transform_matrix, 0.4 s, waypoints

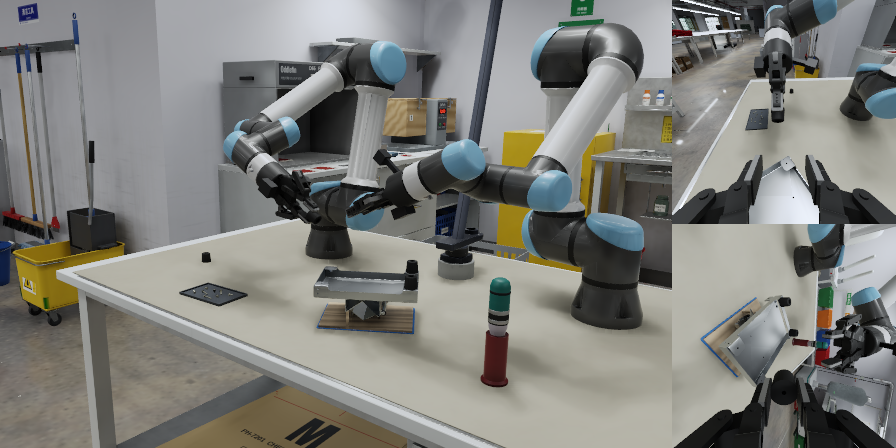R 437 -160 230, -1 87 -49, 0 49 87, 26. L 425 -6 252, 0 -89 -46, -100 1 -2, 46. Camera 1437 778 503, -74 -63 -22, -65 76 0
right matrix: -1.000 0.001 -0.007 0.437 -0.006 0.493 0.870 -0.160 0.005 0.870 -0.493 0.230; gripper: 0.026
left matrix: -0.024 -1.000 0.002 0.425 -0.459 0.009 -0.888 -0.006 0.888 -0.022 -0.459 0.252; gripper: 0.046

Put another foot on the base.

right matrix: -1.000 0.001 -0.005 0.431 -0.004 0.384 0.923 -0.096 0.003 0.923 -0.384 0.244; gripper: 0.016
left matrix: -0.004 -1.000 0.000 0.431 -0.380 0.002 -0.925 -0.009 0.925 -0.004 -0.380 0.253
